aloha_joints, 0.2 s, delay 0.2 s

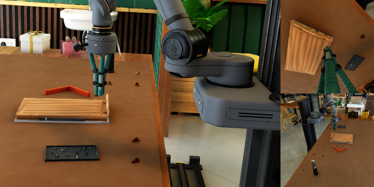R joints -19 58 25 115 -12 47 55, 463 -157 106, -1 0 -100, -96 28 1, 4. Torso joints 695. Base. Camera 340 1294 528, -1 -96 -28, -100 -1 6
[-0.335, 1.021, 0.438, 2.004, -0.215, 0.820, 0.955, 0.03, 0.695, 0.000, 0.000, 0.000]

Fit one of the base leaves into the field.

[-0.369, 0.862, 0.627, 1.649, -0.268, 1.008, 1.595, 0.01, 0.695, 0.000, 0.000, 0.000]
